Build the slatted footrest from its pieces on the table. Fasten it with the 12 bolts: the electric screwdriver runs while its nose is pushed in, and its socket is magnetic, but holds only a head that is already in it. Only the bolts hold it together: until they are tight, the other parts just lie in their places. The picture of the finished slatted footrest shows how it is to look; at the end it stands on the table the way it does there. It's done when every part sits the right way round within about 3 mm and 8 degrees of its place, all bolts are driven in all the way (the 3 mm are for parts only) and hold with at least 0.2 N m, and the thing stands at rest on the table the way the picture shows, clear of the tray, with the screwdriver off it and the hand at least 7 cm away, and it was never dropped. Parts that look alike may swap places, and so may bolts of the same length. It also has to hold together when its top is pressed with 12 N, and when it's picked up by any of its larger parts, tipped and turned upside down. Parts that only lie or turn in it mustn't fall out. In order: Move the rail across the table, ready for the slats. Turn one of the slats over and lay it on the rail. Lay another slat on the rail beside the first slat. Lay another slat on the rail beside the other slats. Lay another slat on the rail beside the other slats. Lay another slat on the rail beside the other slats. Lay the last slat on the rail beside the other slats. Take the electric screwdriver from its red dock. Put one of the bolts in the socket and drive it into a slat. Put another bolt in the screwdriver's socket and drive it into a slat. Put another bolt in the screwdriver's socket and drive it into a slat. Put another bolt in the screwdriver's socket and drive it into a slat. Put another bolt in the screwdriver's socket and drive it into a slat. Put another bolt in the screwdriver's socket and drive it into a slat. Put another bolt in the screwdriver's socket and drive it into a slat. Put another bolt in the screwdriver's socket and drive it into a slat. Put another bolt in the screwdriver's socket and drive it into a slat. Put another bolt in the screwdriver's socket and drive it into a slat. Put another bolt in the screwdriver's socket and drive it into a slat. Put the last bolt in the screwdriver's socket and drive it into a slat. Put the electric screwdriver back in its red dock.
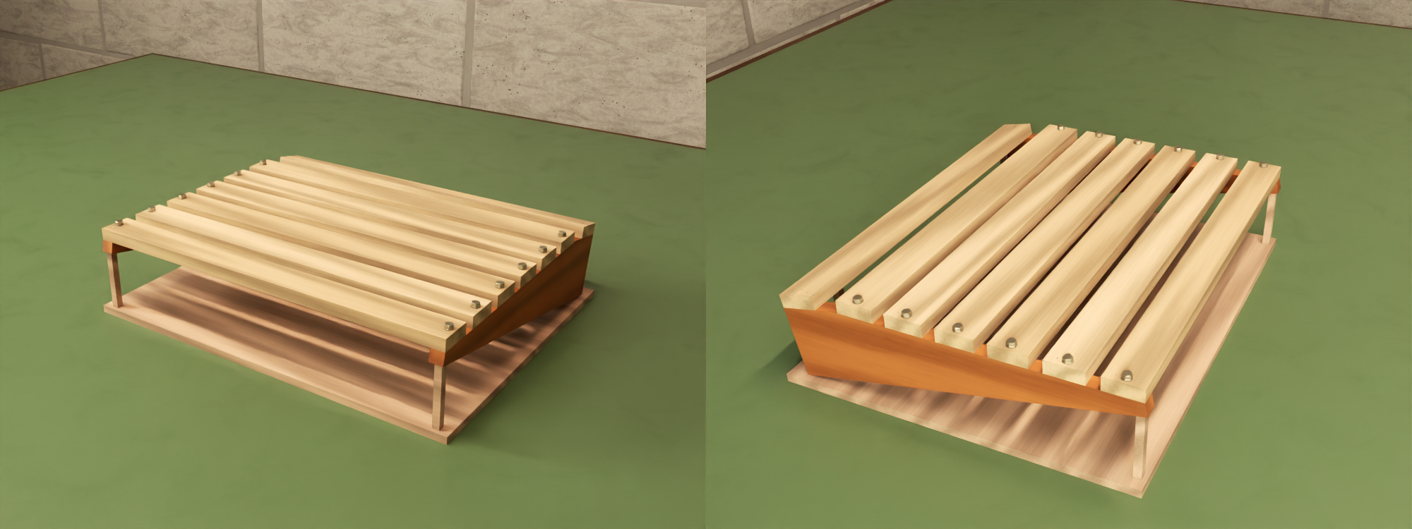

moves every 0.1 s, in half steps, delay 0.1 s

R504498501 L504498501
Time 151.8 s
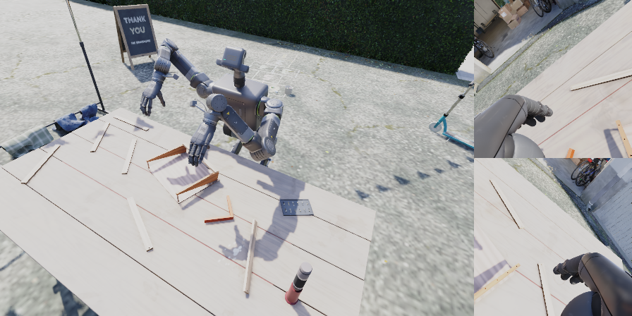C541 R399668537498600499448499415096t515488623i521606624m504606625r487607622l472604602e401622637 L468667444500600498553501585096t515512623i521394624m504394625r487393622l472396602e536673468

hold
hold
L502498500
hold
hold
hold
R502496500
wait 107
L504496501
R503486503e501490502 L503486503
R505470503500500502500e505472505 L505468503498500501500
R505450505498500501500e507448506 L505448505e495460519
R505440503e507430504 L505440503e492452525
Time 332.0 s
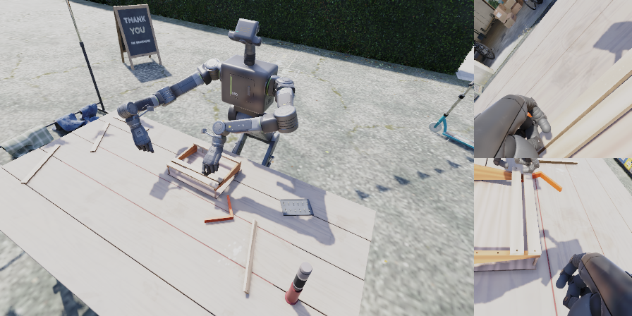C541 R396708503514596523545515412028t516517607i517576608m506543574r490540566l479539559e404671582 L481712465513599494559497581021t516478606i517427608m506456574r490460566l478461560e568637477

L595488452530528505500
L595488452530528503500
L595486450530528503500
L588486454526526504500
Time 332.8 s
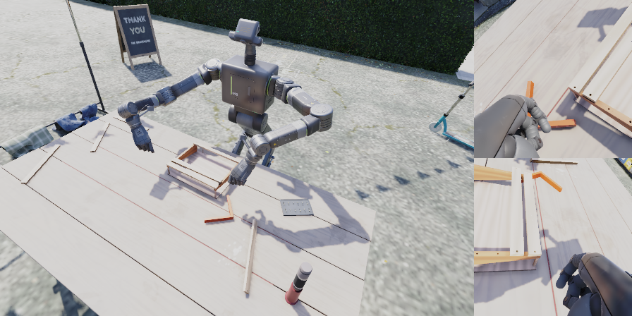C541 R396707503514596523545515412028t516517607i517576608m506543574r490540566l479539559e404671582 L513708450510596525583478552021t516478606i517427608m506456574r490460566l478461560e599638483

hold
hold
hold
hold
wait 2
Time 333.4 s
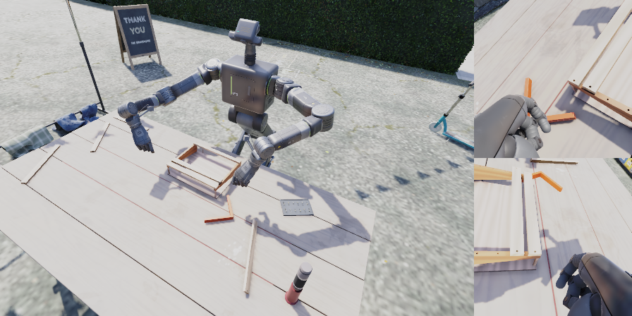C541 R396708503514596523545515412028t516517607i517576608m506543574r490540566l479539559e404671582 L515708449511596526584477550021t516478606i517427608m506456574r490460566l478461560e599638483

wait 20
L497498503
L490498508498496501500
L476500513496492501500
L460504521491488502500
L444508527487484501500
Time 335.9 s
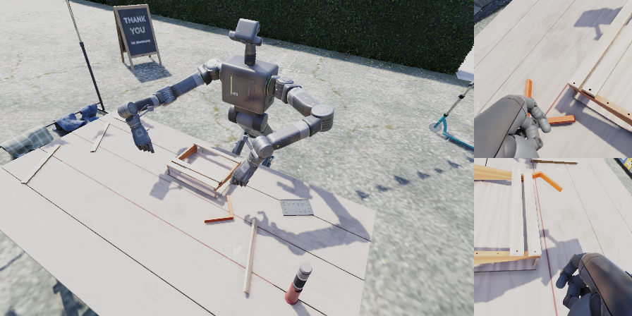C541 R396708503514596523545515412028t516517607i517576608m506543574r490540566l479539559e404671582 L513709450510596525582478552021t516478606i517427608m506456574r490460566l478461560e598638483

L431510536485480502500e454490486
L422510540483476504500
L419510544483476504500
L417516545483474504500
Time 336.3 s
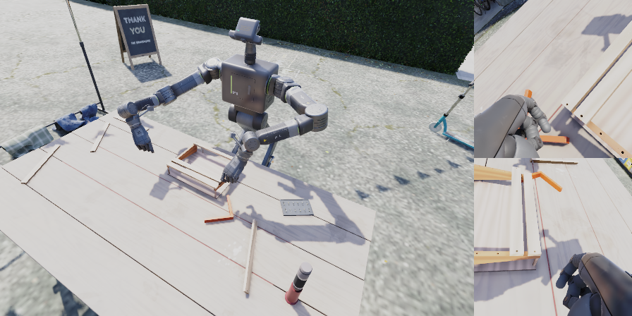C541 R396707503514596523545515412028t516517607i517576608m506543574r490540566l479539559e404670582 L498711456505599515574486566021t516478606i517427608m506456574r490460566l478461560e587636480

L418512541483474504500e413508484
L418510539483474504500
L425514537485476502500
L432514532487480503500
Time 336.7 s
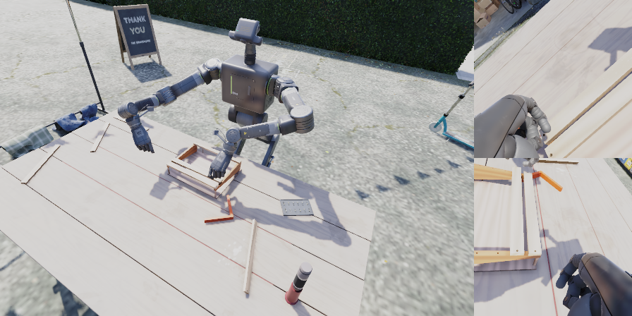C541 R396708503514596524545515412028t516517607i517576608m506543574r490540566l479539559e404671582 L481714464502600504561495579021t516478606i517427608m506456574r490460566l478461560e569639477

L451522525489486503500
L469524517491490502500
L488524507
L499520506e487508503
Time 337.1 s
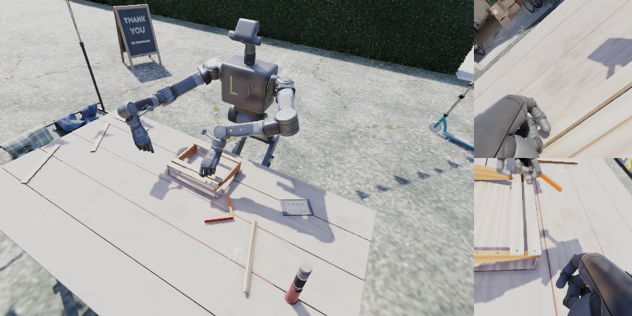C541 R396708503514596523545515412028t516517607i517576608m506543574r490540566l479539559e404671582 L472718467500600498554501584021t516478606i517427608m506456574r490460566l478461560e560643478

L503516503
hold
L502504500
hold
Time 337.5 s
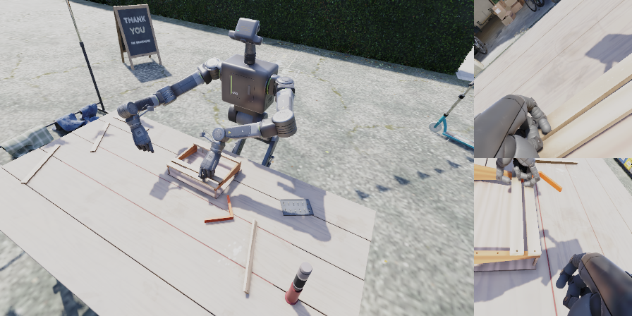C541 R396708503514596523545515412028t516517607i517576608m506543574r490540566l479539559e404671582 L472721468501600498554502584021t516478606i517427608m506456574r490460566l478461560e558644478

L502498500
hold
hold
Lt501497501i500502500
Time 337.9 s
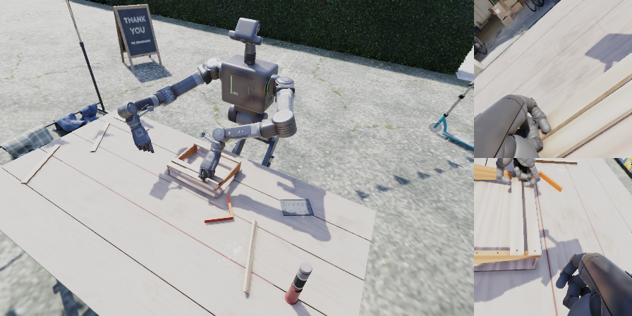C541 R396708503514596523545515412028t516517607i517576608m506543574r490540566l479539559e404671582 L472721468501600498554502584020t517477606i517428608m506456574r490460566l478461560e558644478

Lt500499500i500501499m500500499r500500499l501499499
Lr500500498
Li500501500m500500498l500499498
Ll500500499
hold
Lt500499500
hold
Lt501499500i500501500
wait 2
Lt500499500
hold
Li500501500
hold
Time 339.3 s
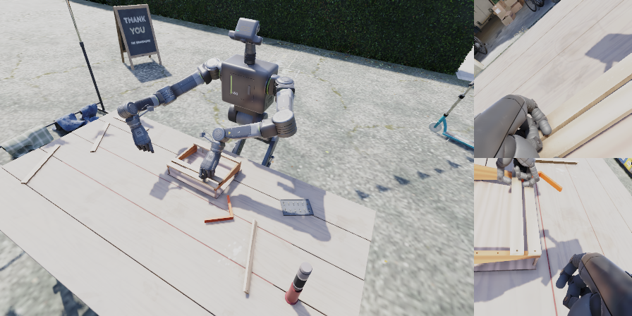C541 R396708503514596523545515412028t516517607i517576608m506543574r490540566l479539559e404671582 L472721468501600498554502584017t517476606i517431608m506456572r490460564l479461558e558644478

Lt500499500
hold
Lm500500502r500500502l500500502
L504496499
L507496496
L508496494
L508496494
L508496492
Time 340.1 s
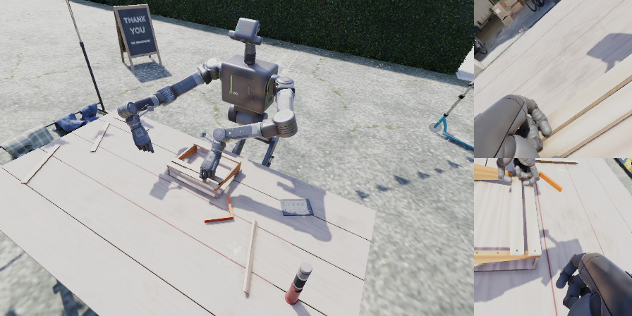C541 R396708503514596523545515412028t516517607i517576608m506543574r490540566l479539559e404671582 L473721467500600498554502584016t517475606i517431608m506456574r490460566l479461560e560644478

L508496492
L508498492
L509498490
L511500490
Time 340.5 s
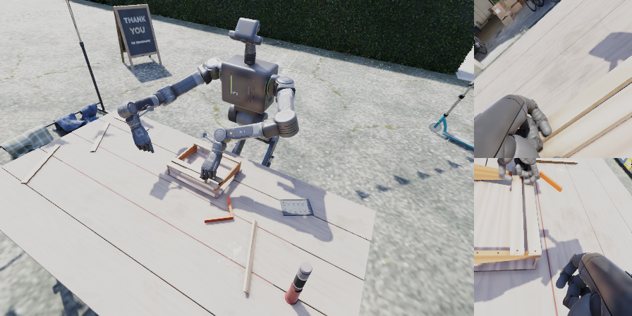C541 R396708503514596523545515412028t516517607i517576608m506543574r490540566l479539559e404671582 L474721466501600498554502584017t518476607i517431608m506456574r490460566l479461560e561644478

L511500490
L510500492t498498500
L508500492
L505500495
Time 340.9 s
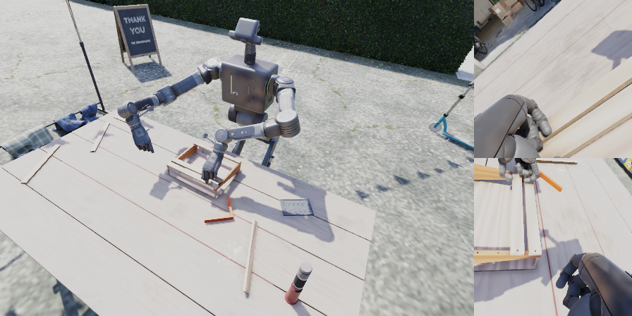C541 R396708503514596523545515412028t516517607i517576608m506543574r490540566l479539559e404670582 L475721465500600498554502584017t518476607i517431608m506456574r490460566l479461560e562644478

L502500500t498497499
L501500504
L498498508
L498498510t499497499
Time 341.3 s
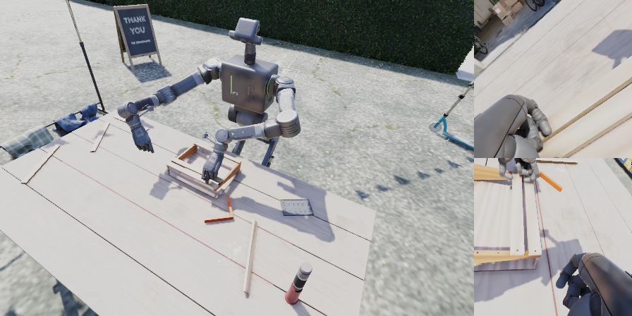C541 R396708503514596523545515412028t516517607i517576608m506543574r490540566l479539559e404670581 L475721465501600498554502584016t516475606i517431608m506456574r490460566l479461560e562644478

L496498509t500497500
L496498509
L494498509t501499500
L494498509
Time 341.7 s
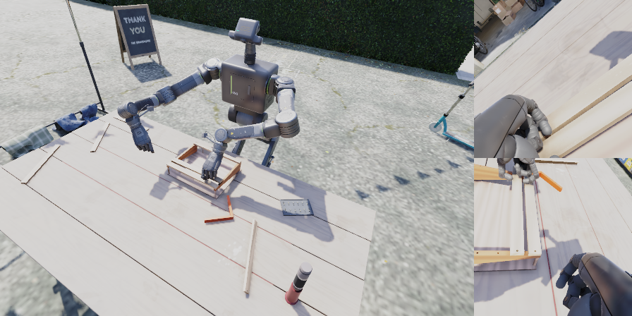C541 R396708503514596523545515412028t516517607i517576608m506543574r490540566l479539559e404671582 L474721467500600498554502584014t516473606i517431608m506456574r490460566l479461560e561644478

L494498509t501502500
L496498509
L496500509
L497500505
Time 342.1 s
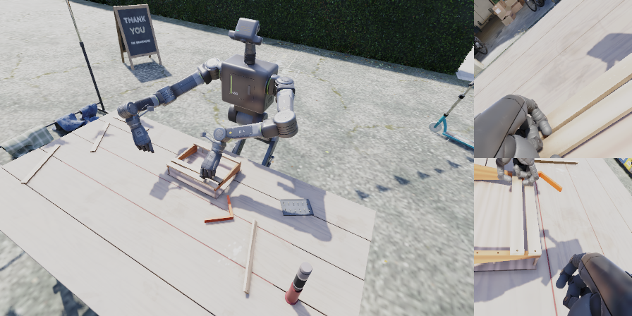C541 R396708503514596523545515412028t516517607i517576608m506543574r490540566l479539559e404671582 L473721468501600498553502584015t517474606i517431608m506456574r490460566l479461560e560645478

hold
hold
L501498502
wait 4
Lt500503500i500498500
Lt500504500i500496500
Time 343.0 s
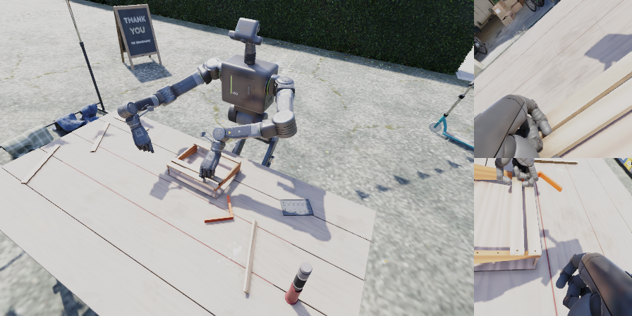C541 R396708503514596523545515412028t516517607i517576608m506543574r490540566l479539559e404671582 L472721469501600498554502584015t517474606i517431608m506456574r490460566l479461560e559645478

Lt500504500
hold
hold
L502494500e498492500
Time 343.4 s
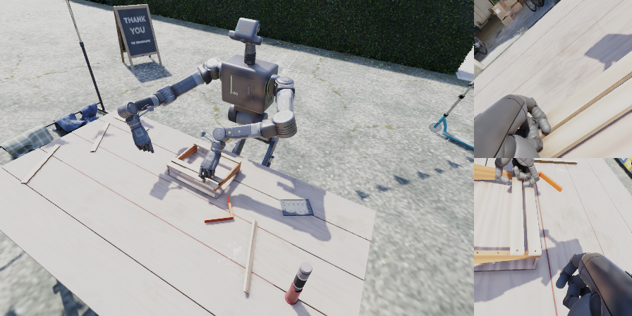C541 R396708503514596523545515412028t516517607i517576608m506543574r490540566l479539559e404671582 L472721469501600498554502584022t517478606i517427608m506456574r490460566l479461560e559645478

L502490500
L504478501
L509468498502502500500
L521462489504506499500
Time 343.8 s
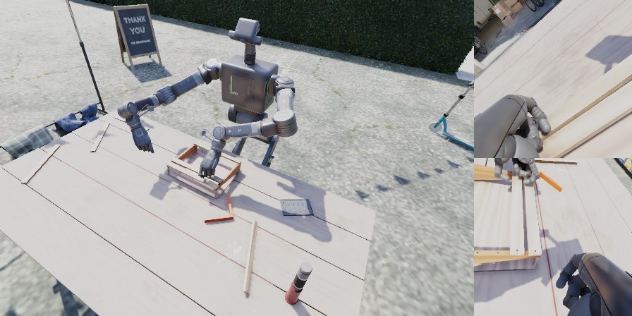C541 R396708503514596523545515412028t516517607i517576608m506543574r490540566l479539559e404671582 L473718468500600498554501584022t517479606i517427608m506456574r490460566l479461560e560642478

L537462483509512498500
L561466472513518499500e575470498
L579474464515522498500
L593482457519526497500
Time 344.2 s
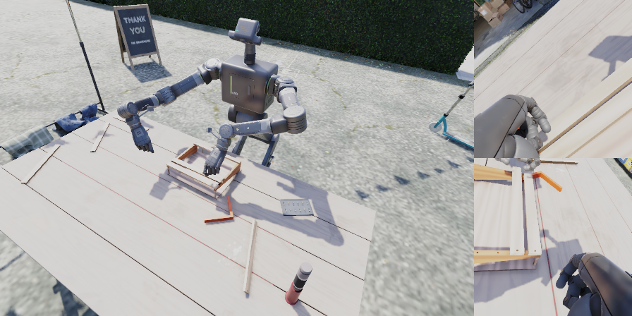C541 R396708503514596523545515412028t516517607i517576608m506543574r490540566l479539559e404671582 L481712465502600504561496579022t517479606i517427608m506456574r490460566l479461560e569638477

L596484456519528497500
L597486452521528497500
L597488452519528497500
L590490454519526499500e558500517
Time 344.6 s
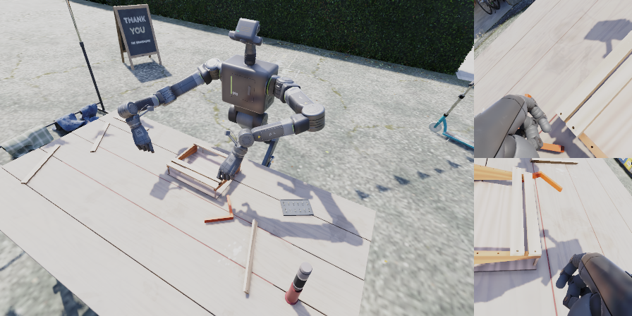C541 R396708503514596523545515412028t516517607i517576608m506543574r490540566l479539559e404671582 L499710456506598517574484565022t517479606i517427608m506456574r490460566l479461560e588636480

L577492464515524498500
L556492473511518497500
L537492483509512498500
L520496493
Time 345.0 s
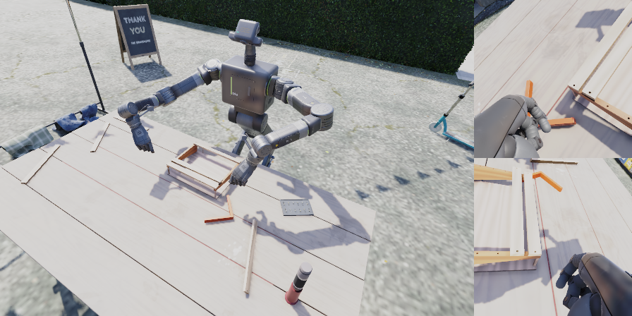C541 R396707503514596523545515412028t516517607i517576608m506543574r490540566l479539559e403671582 L514708449511596526583477551022t517479606i517427608m506456574r490460566l479461560e598637483

hold
L501498502500502500500
hold
hold
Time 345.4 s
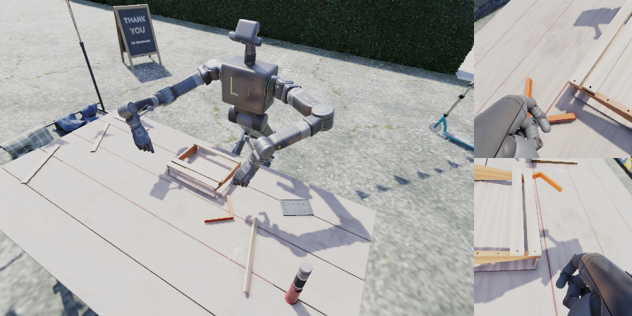C541 R396708503514596523545515412028t516517607i517576608m506543574r490540566l479539559e404671582 L515708449511596527584477549022t517479606i517427608m506456574r490460566l479461560e599637483

L500498502
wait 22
L497498503498498500500
L490500508498496500500
L476502513496494501500
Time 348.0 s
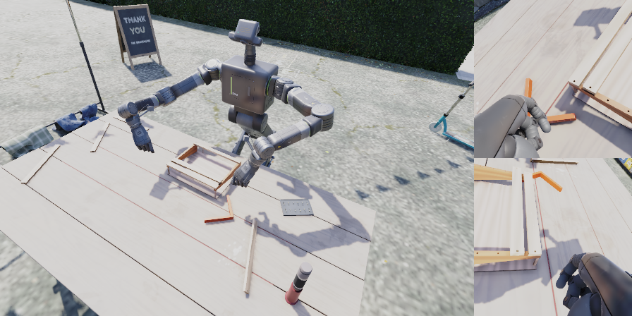C541 R396708503514596523545515412028t516517607i517576608m506543574r490540566l479539559e404671582 L514709449511596526583477551022t517479606i517427608m506456574r490460566l479461560e598637483

L460504519491488502500
L444506527487484501500
L427508535485480502500
L419510542483476504500e440488483
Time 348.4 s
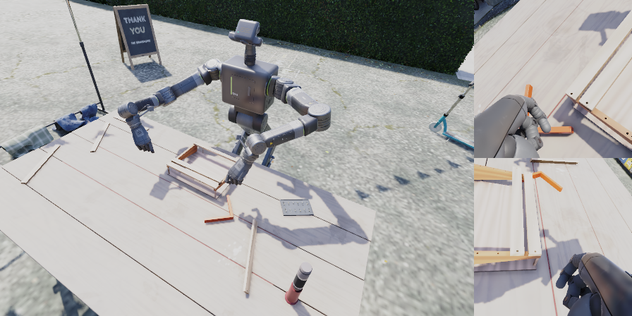C541 R396708503514596523545515412028t516517607i517576608m506543574r490540566l479539559e404671582 L504710453508598520578482560022t517479606i517427608m506456574r490460566l479461560e592636481

L417512543483474504500
L417512543483474504500
L419512542483476504500
L419512542483476504500
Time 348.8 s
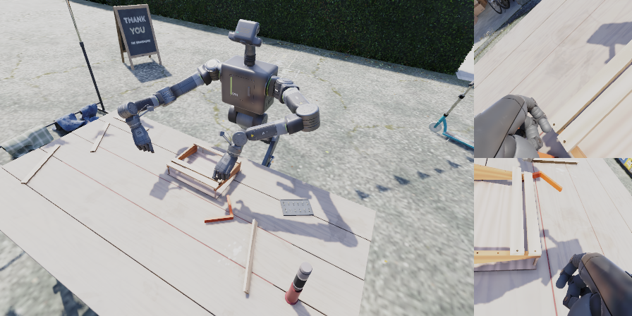C541 R396708503514596523545515412028t516517607i517576608m506543574r490540566l479539559e403672582 L489713460503599511568490573022t517479606i517427608m506456574r490460566l479461560e582635478

L424514539483478504500
L434518533485480502500e413518501
L452522525489484501500
L469522517493490502500
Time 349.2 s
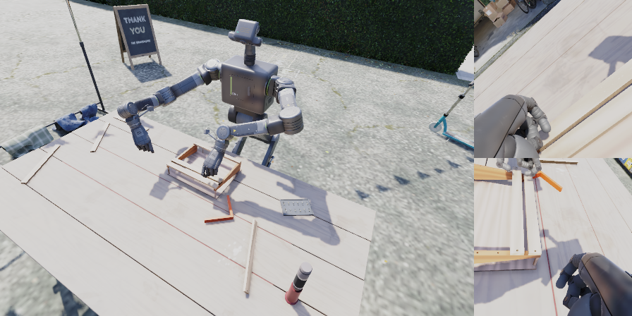C541 R396708503514596523545515412028t516517607i517576608m506543574r490540566l479539559e403671582 L475716466501600500557500582022t517479606i517427608m506456574r490460566l479461560e565639477

L487528509
L497522503
L502514500
L502508500
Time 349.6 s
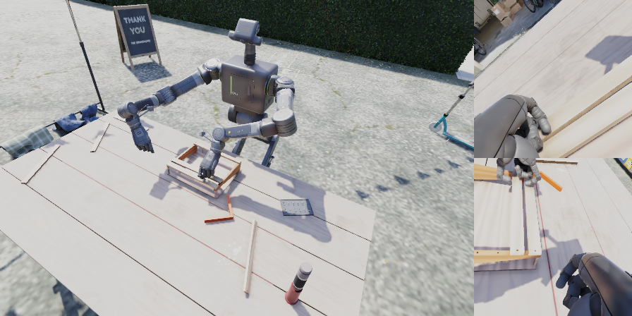C541 R396708503514596523545515412028t516517607i517576608m506543574r490540566l479539559e404671582 L472721468500600498554502584022t517479606i517427608m506456574r490460566l479461560e558643478

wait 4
Li499500500
Lt500497500i500502500
Lt500499500i500501500m500500499r500500499l500500499
Lr500500498
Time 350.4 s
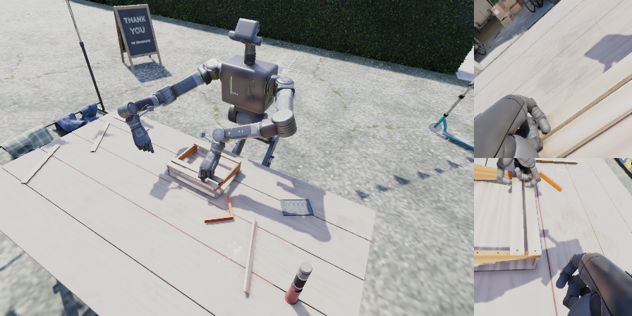C541 R396708503514596523545515412028t516517607i517576608m506543574r490540566l479539559e404671582 L471722468500600498554502584020t517477606i517429607m506456573r490460565l479461559e558644478

Lm500500498l500500498
hold
Lt500499500i500501500
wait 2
Lr500499499
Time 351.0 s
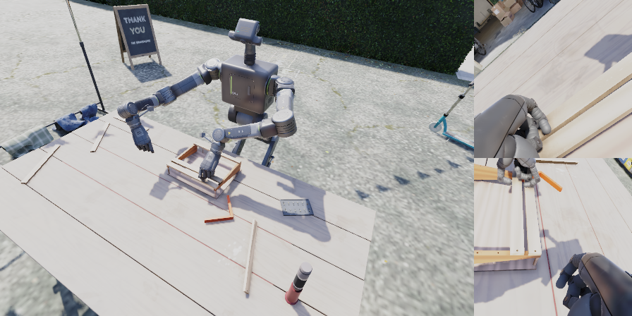C541 R396708503514596523545515412028t516517607i517576608m506543574r490540566l479539559e404671582 L471722468500600498554502584017t517476606i517430607m506456572r490459563l479461558e558644478

hold
hold
Lt500499500i500501500
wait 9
Lt500499500i500501500
Lt500496499i500503499m500500499
Lt501493498i501506498m500500497r500500498l500500498
Lt501491497i501508497m500500497r500500497
Lm500500497l501499498
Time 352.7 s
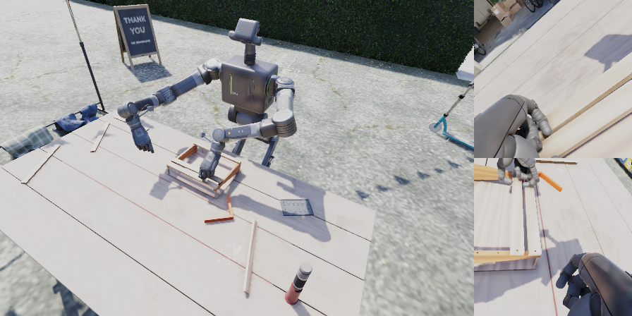C541 R396708503514596523545515412028t516517607i517576608m506543574r490540566l479539559e404671582 L472722468500600498554502584013t517473606i518434606m506456570r490459562l479460557e558644478

Lt501491498i501506499m500500497r500500497l501499498
L502498499i501506498m500500497l501499498
Lt501491497m500500497r500500497l500500498
Li501507497m500500497l500500498
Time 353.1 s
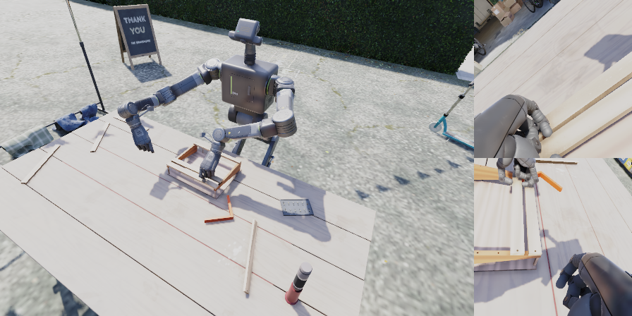C541 R396708503514596523545515412028t516517607i517576608m506543574r490540566l479539559e404671582 L472721468500600498554502584012t517472606i518435607m506456567r490459559l479459554e558644478

L502498499r499499498l500500498
L502494499m500499498
L500490498r499499499l500499499
L500488498m500499499r500499499l500499499
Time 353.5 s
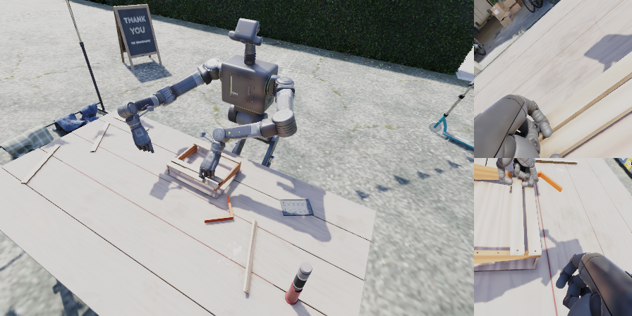C541 R396708503514596523545515412028t516517607i517576608m506543574r490540566l479539559e404671582 L472721468500600498554501584012t517472607i518435607m506456564r490458557l479459552e558644478

L500488500t501490496i501508497
Lr500499499
hold
Li502509496
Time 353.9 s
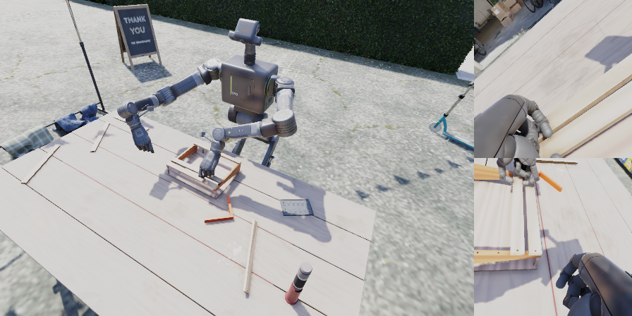C541 R396708503514596523545515412028t516517607i517576608m506543574r490540566l479539559e404671582 L471720468500600498554502584012t517472607i517435607m506455563r490457556l478458551e558643478

hold
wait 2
Lt500490495
Lt500491496i501507497
L503500503t500493497i500506498
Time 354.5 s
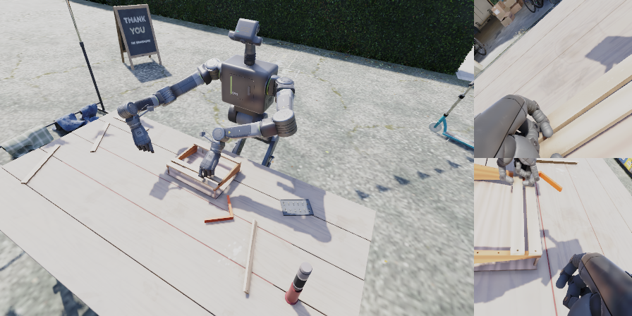C541 R396708503514596523545515412028t516517607i517576608m506543574r490540566l479539559e404671582 L471720468500600498554502584012t518472607i518435608m506455563r490457556l478458551e558643478

L503504503t500495497i500504498
L503504503t500496498
Lt500497498i501503498m500500501r500500501l500500501
Lt500498499i501503499m500501503r500501502l500501502
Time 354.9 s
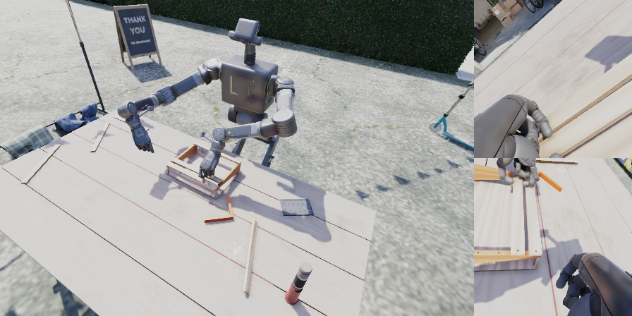C541 R396708503514596523545515412028t516517607i517576608m506543574r490540566l479539559e404671582 L471721468500600498554502584012t517472606i517434607m506455563r490457556l478458551e558644478

Li500502499m500501504r500501503l501501503
Li500502500m500501504r500501503
Lt500499500m500500503r500501503l501501502
L504502501m500500503r500501503l500501502
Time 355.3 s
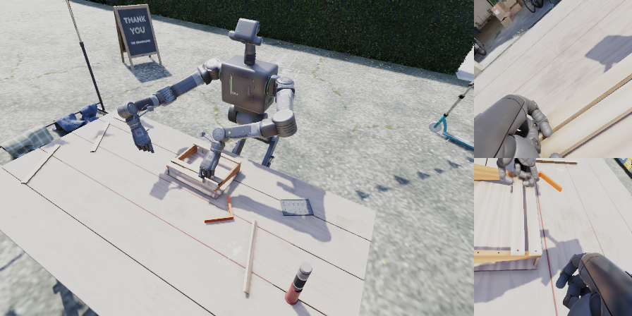C541 R396708503514596523545515412028t516517607i517576608m506543574r490540566l479539559e404671582 L471721468500600498554502584011t517471606i517434607m506456568r490459560l479460554e558644478

L506502500
L511502499m500500502r500500502
L514500495l500500501
L516500494
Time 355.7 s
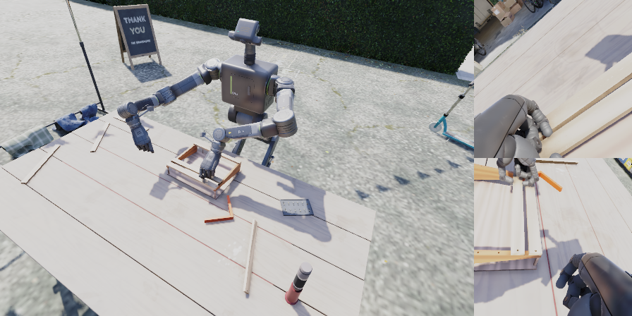C541 R396708503514596523545515412028t516517607i517576608m506543574r490540566l479539559e404671582 L472721467500600498554502584011t517471606i517434608m506456570r490459562l478460556e559644478

L516500494m500500501
L516500494e506494500
L514502495i500501500
L511500497t500499500
